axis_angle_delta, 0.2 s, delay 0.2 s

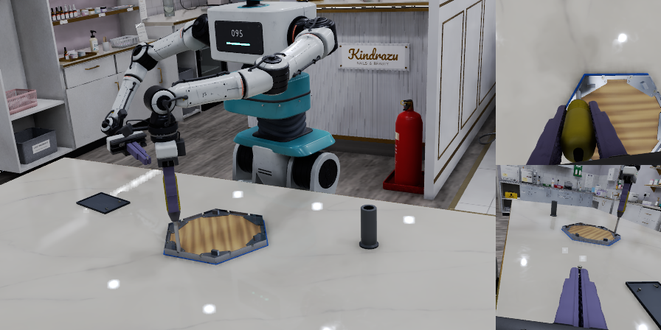R 365 -250 81, 17 96 -23, 99 -17 0, 2. L 636 234 143, 0 1 -100, -57 -82 0, 34. Base. Camera 1464 1359 721, -66 -68 -34, -70 71 -7

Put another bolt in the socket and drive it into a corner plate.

right position: 0.0 0.0 -0.1; rotation: -0.63 0.70 0.35 0.1; gripper: 0.0
left position: 0.0 0.0 -0.7; rotation: -0.99 -0.15 0.00 0.3; gripper: 2.4
base: 0.0 0.0 0.0
